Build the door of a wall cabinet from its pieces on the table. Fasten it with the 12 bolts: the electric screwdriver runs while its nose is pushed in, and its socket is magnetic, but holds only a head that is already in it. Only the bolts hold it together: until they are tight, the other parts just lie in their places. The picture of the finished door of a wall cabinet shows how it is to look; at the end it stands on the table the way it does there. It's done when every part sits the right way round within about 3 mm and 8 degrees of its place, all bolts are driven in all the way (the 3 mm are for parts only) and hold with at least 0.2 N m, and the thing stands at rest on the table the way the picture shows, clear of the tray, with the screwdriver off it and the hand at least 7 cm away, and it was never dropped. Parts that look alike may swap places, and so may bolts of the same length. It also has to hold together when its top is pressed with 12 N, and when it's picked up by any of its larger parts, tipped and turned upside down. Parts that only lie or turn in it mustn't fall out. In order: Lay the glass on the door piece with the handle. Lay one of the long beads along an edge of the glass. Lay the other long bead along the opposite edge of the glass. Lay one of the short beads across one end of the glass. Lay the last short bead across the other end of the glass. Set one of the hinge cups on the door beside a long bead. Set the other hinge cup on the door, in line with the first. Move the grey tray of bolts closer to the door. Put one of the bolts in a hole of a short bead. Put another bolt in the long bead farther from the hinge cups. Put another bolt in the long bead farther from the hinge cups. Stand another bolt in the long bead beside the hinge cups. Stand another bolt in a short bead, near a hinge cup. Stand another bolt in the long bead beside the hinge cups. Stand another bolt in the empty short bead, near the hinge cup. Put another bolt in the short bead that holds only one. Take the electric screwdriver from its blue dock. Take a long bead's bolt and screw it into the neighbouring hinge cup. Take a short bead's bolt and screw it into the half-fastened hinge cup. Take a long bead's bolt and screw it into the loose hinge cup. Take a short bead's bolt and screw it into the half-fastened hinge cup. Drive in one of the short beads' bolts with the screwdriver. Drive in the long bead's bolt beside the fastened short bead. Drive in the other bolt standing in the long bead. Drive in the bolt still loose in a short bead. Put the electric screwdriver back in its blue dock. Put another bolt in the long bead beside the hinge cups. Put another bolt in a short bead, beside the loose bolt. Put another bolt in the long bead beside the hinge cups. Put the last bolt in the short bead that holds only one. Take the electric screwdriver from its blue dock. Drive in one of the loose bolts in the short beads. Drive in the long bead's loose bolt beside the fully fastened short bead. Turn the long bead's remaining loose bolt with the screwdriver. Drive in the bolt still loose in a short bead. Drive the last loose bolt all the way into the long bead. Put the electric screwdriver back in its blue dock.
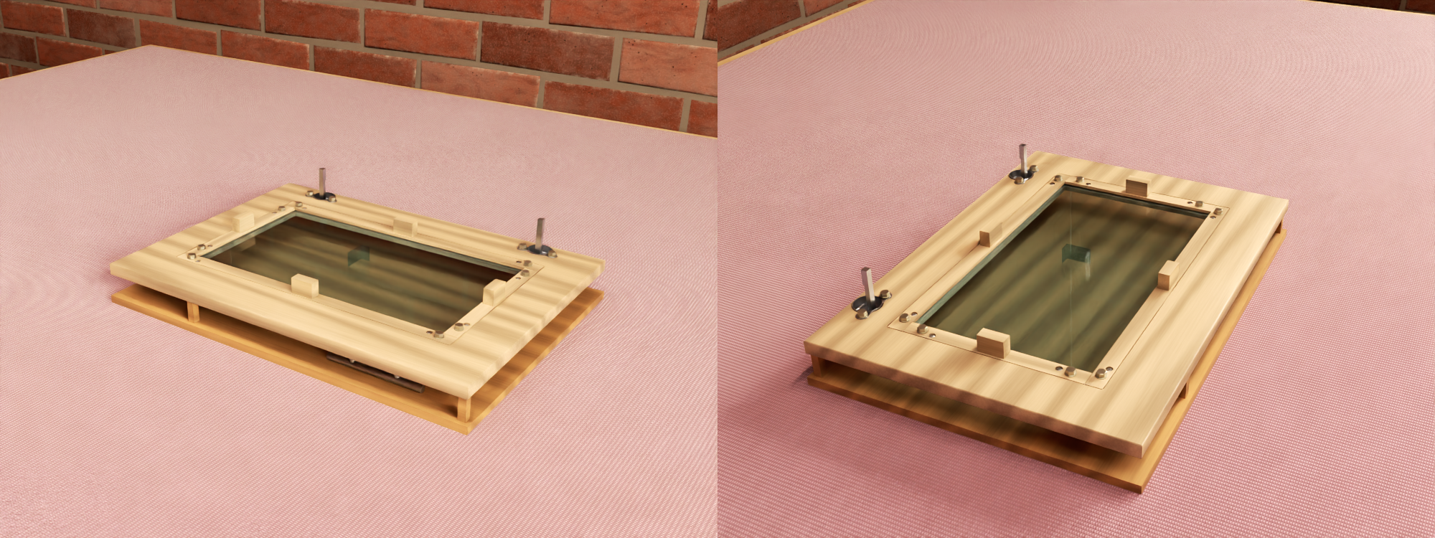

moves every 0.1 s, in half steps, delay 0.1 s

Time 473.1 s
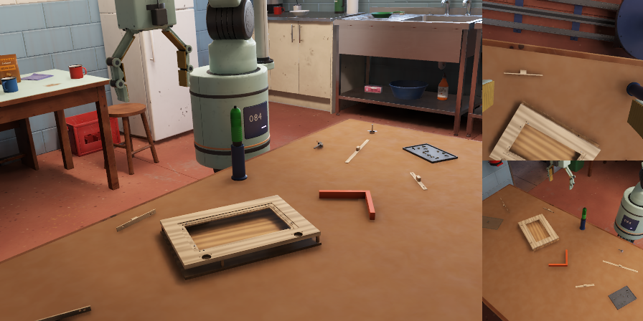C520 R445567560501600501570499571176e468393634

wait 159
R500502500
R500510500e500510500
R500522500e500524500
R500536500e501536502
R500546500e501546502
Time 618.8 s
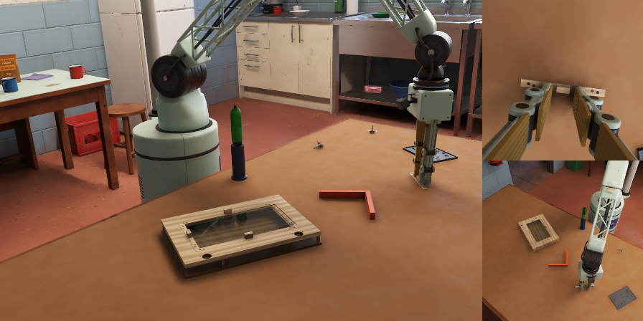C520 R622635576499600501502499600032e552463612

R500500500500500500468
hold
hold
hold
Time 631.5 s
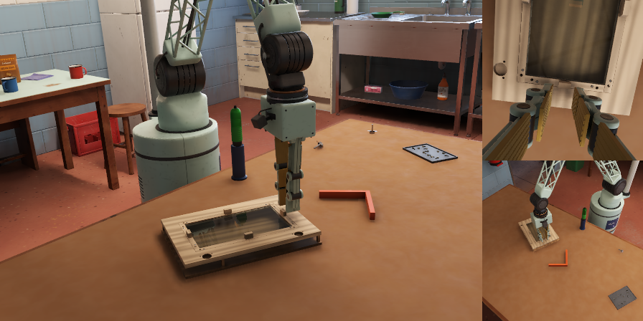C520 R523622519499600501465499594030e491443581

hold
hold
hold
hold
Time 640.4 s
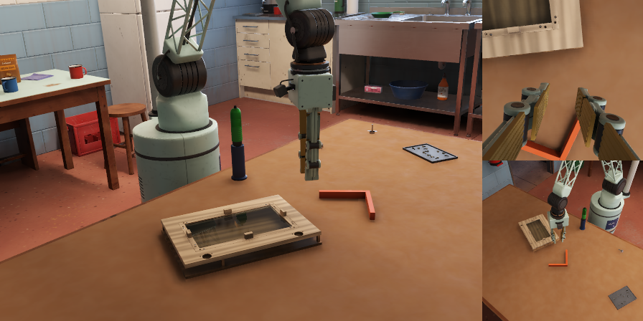C520 R541614548499600500493500600040e498434602

R551498589503524497500
R551498589503524497500
R549498590504524499500
R547498588504524499500
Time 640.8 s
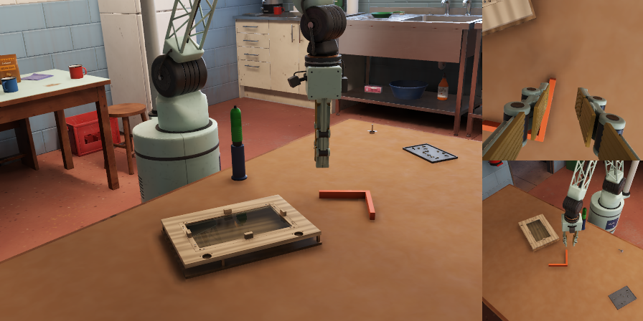C520 R551614564499600499509501600040e502432610

R545496589503524497500
R545496589505524496500
R546500587506522498500
R550502585506522498500
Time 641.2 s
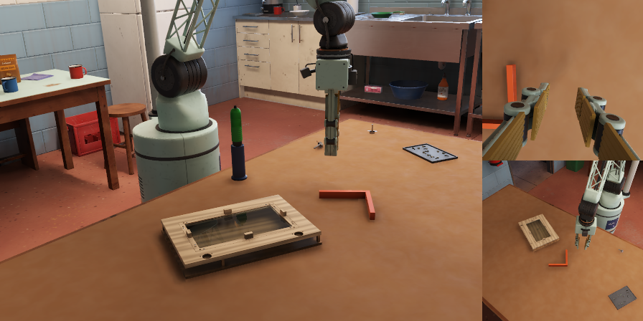C520 R561613583499600499527501596040e507430621

R552500587503524497500
R551500587503524497500
R550500592506524498500
R550502592506524498500
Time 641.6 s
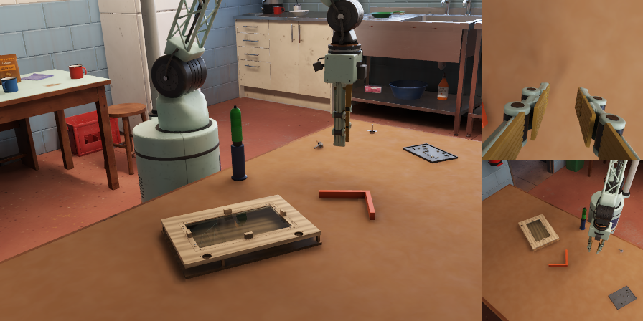C520 R571613602499600498543502590040e513430631

R549502590505524496500
R551498589505524496500
R554496586505524496500
R555498588504524499500
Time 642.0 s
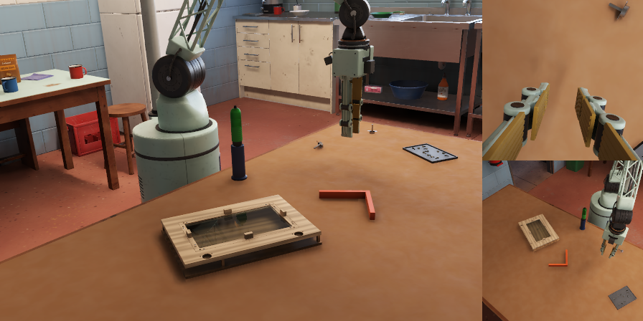C520 R582613621499600499559502581040e519430642

R553502589504524499500
R551502589506524498500
R551498587505524496500
R552496587505524496500
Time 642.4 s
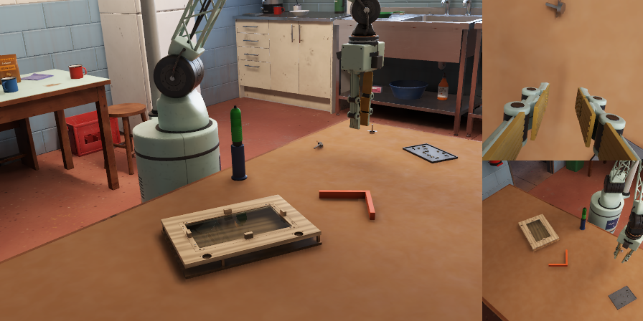C520 R595613642499600498575502566040e526432654

R553500589504524499500
R553502589504524499500
R551502589505522496500
R551500587505522496500
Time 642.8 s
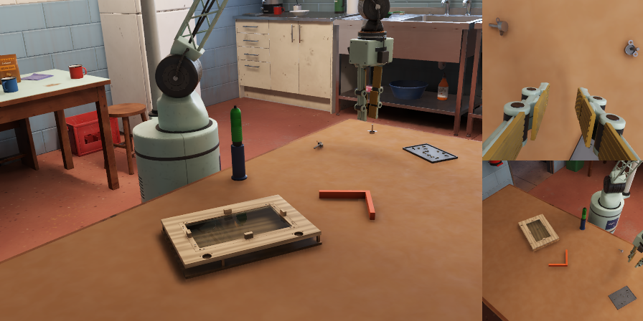C520 R606613660499600498585502552040e532435665

R552500587504524499500
R546504580504522499500
R538506566503518497500
R523510543503512497500
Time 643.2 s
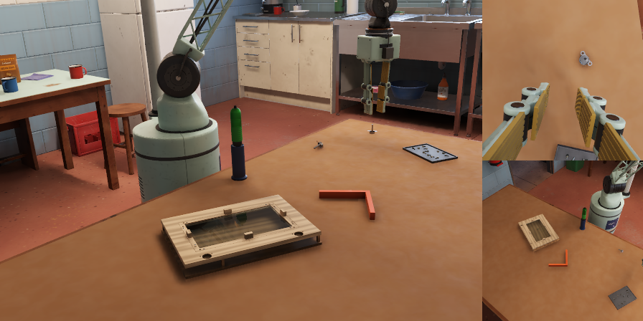C520 R615613677499600498593502538040e538439674

R513512523
R506508507506502498500
R502504501
hold
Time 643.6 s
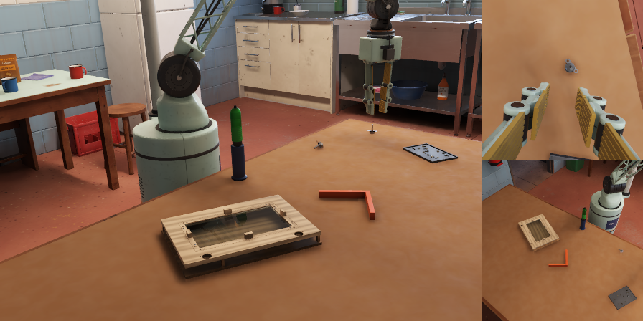C520 R617615680499600500594501535040e540441675

hold
hold
hold
hold
hold
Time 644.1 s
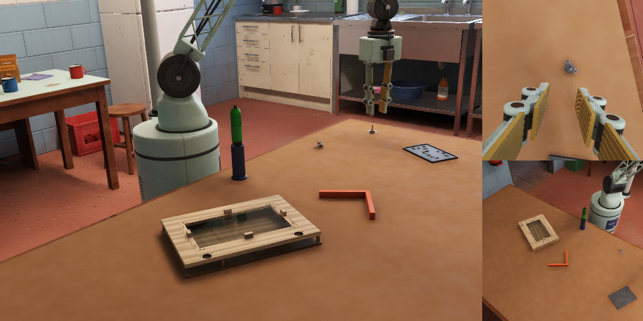C520 R617615680500600500594500535040e540441674

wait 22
R500500500500500500474
R501502502500504500500
R499504504500508500500
R498510507500518500500
R496514507500526500500
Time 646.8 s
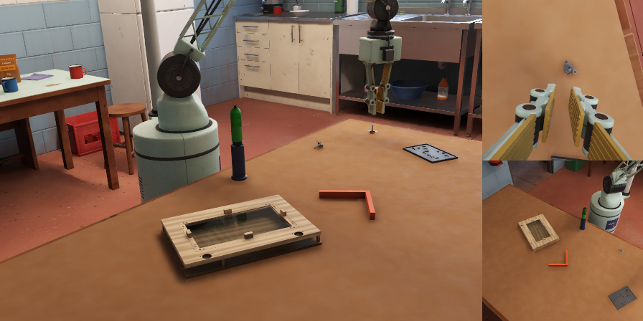C520 R617615681500600500595500531014e540441675

R497518511500532500500
R498516513500534500500
R500518513500534500500
R500518513499536498500
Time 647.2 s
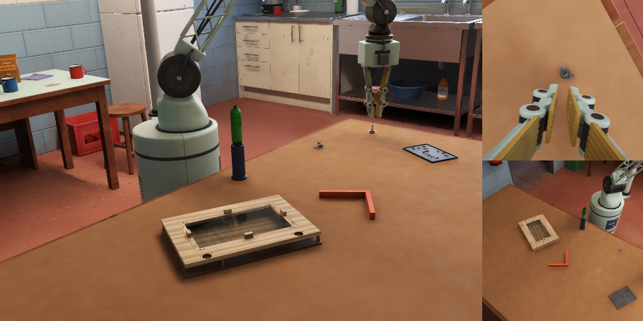C520 R616619683500600500600500507014e542442676

R497520511499536498500
R496518509500534500500
R498518507500534500500
R496518509500532500500
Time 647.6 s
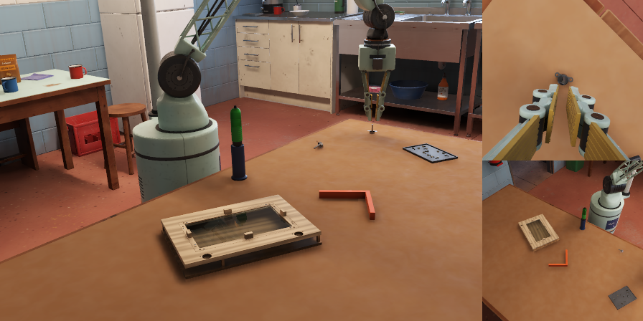C520 R615624685500600499597500477014e545445678

R496520507500526500500
R499522504500518500500
R499522502500510500500
R498520501
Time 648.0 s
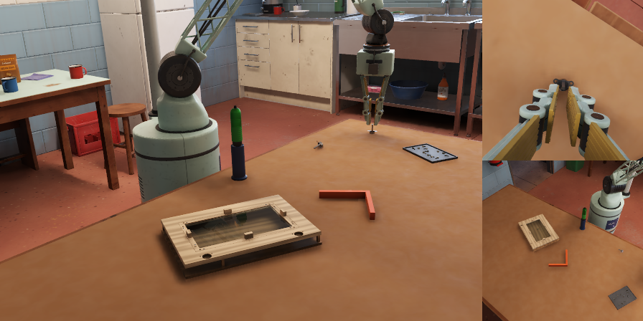C520 R615628686499600499593500463014e547446679

R499516498
R500510500
hold
hold
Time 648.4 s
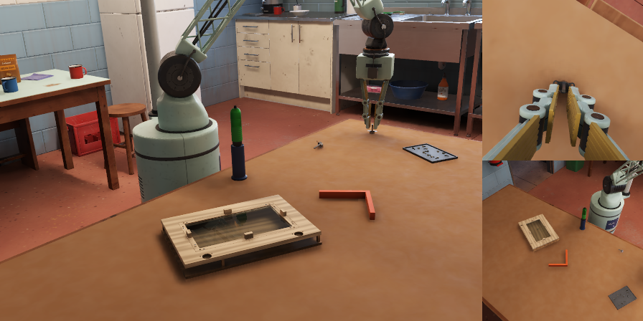C520 R614631686499600499593500462014e549448680

hold
hold
hold
hold
R500500500500500500486
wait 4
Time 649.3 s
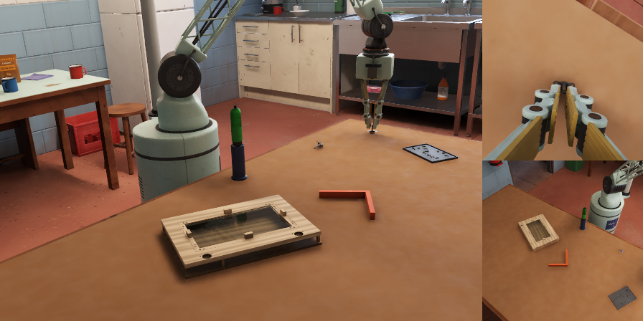C520 R614631686500600499593500463004e549448680

hold
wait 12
R500496500
R500486500
R495476491
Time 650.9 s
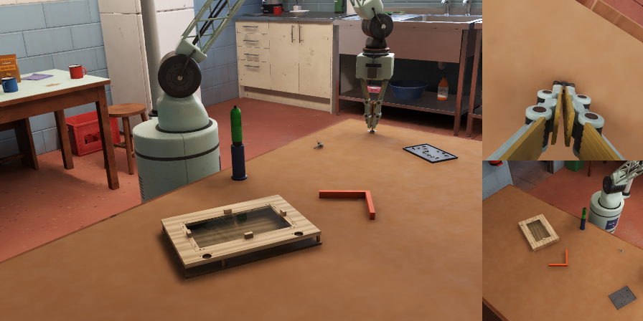C520 R614630686500600499593500463003e549448680

R486468473500496500500
R476472447502494499500
R466482420500492500500
R462494405501490502500
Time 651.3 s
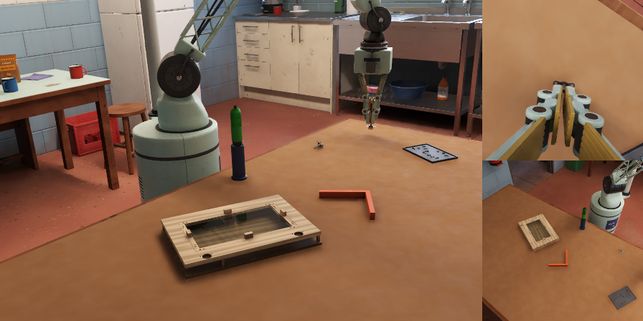C520 R611624678501600500594499466003e544443676

R459496402499490502500
R459498404497490503500
R460498405497490503500
R460496405496490501500
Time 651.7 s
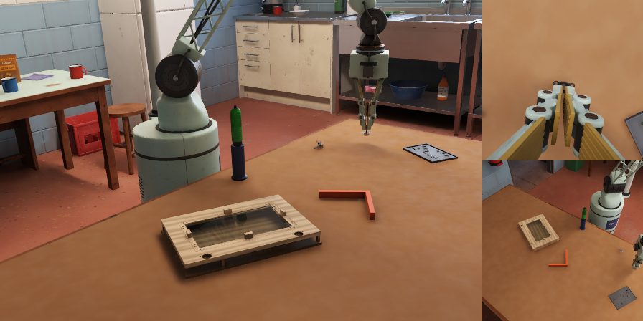C520 R602623658501600501596500473003e539440663

R459494404496490501500
R461492403494490502500
R462492405495490504500
R462492405497490503500
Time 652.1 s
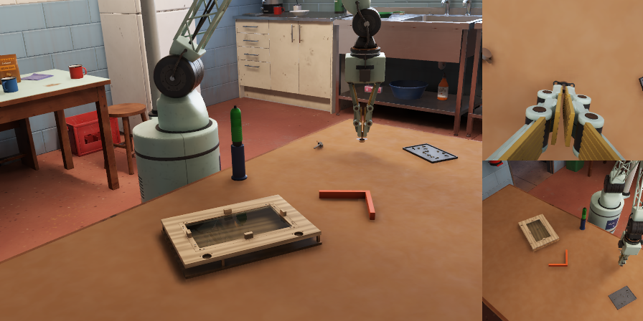C520 R593622637501600501598499481003e533437650

R460496399496490501500
R460498397496490501500
R458498398494490502500
R458498400495490504500
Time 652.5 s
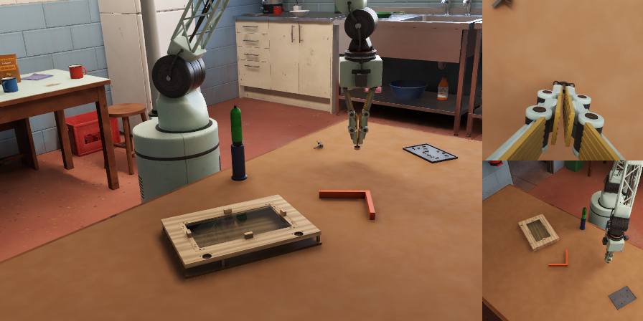C520 R584621613501600502599499489003e526435635

R459500402495490504500
R459498402495490504500
R457494402494490502500
R457492404496490501500
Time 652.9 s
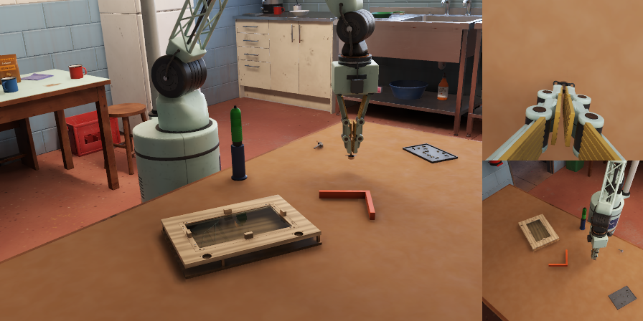C520 R576620595501600502600499496003e522435626

R460492407497490503500
R462494407497490503500
R465496402495490504500
R463496401494490502500
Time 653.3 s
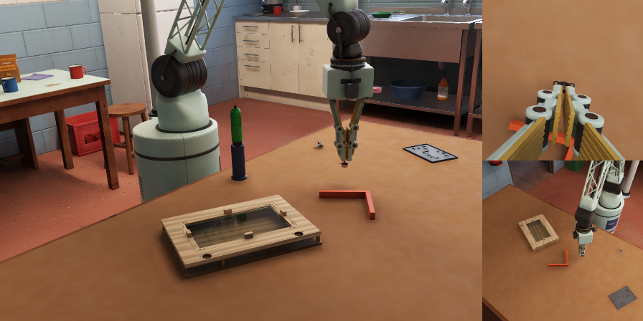C520 R567619575501600502600499504003e515435615

R463494401496490501500
R458492400496490501500
R457492396497490503500
R454492399495490504500
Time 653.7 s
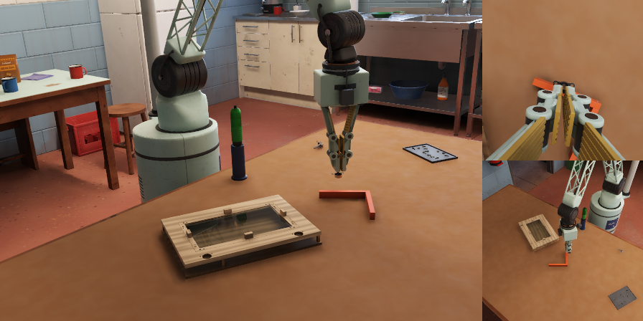C520 R558617553501600503599498511003e509437604

R454492401494490502500
R455494403494490502500
R458496400497490503500
R462496399497490503500
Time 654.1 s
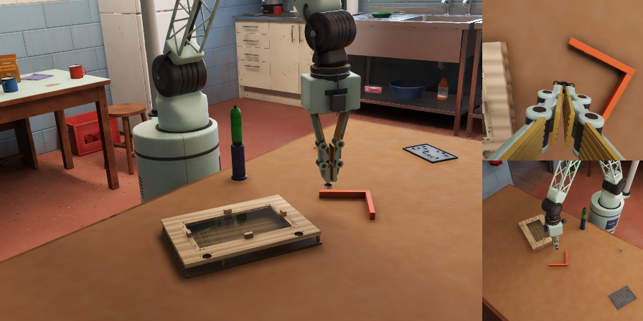C520 R547615530501600502598498520003e501441591

R461494397496490501500
R460494399496490501500
R460496399496490501500
R463498401496490501500
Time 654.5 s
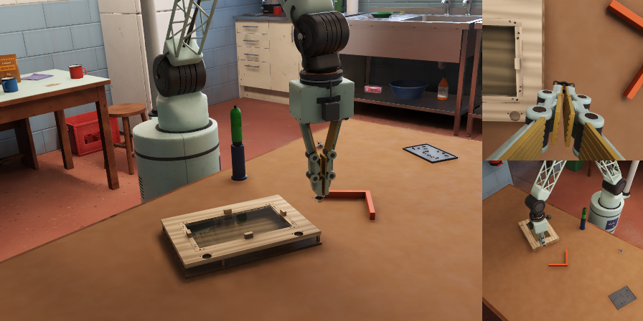C520 R540614511501600502596498526003e498444582

R464500400494490502500
R466502406494490502500
R468502413496492501500
R473502435496494501500
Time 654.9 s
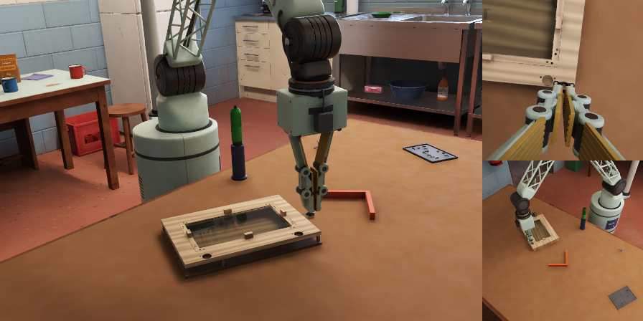C520 R531614489501600502594498534003e492452569

R483506463
R494506485
R499504496
hold
